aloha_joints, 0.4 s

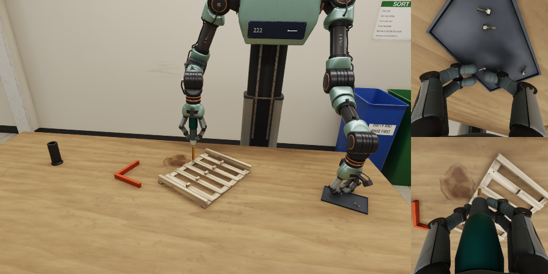R joints -19 21 117 19 -96 -83, 322 -314 135, 2 -1 -100, -4 100 -1, 23, tips 0 -21 146, 12 20 146, -12 17 146. L joints 20 3 52 3 -83 116, 453 264 6, -20 -1 -98, 45 -89 -8, 9, tips 0 14 130, 12 -13 131, -12 -13 131. Torso joints 864. Base. Camera 1306 -138 605, -90 -11 -43, -13 99 1
[0.352, 0.051, 0.900, 0.052, -1.454, 2.018, 0.07, 0.000, 0.014, 0.130, 0.012, -0.013, 0.131, -0.012, -0.013, 0.131, -0.325, 0.368, 2.040, 0.340, -1.669, -1.448, 0.18, 0.000, -0.021, 0.146, 0.012, 0.020, 0.146, -0.012, 0.017, 0.146, 0.864, 0.000, 0.000, 0.000]

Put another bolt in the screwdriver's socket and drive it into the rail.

[0.351, 0.051, 0.903, 0.050, -1.458, 2.018, 0.07, 0.000, 0.014, 0.130, 0.012, -0.013, 0.130, -0.012, -0.013, 0.131, -0.330, 0.365, 2.027, 0.340, -1.652, -1.451, 0.05, 0.000, 0.000, 0.137, 0.012, 0.004, 0.141, -0.012, 0.003, 0.141, 0.863, 0.000, 0.000, 0.000]
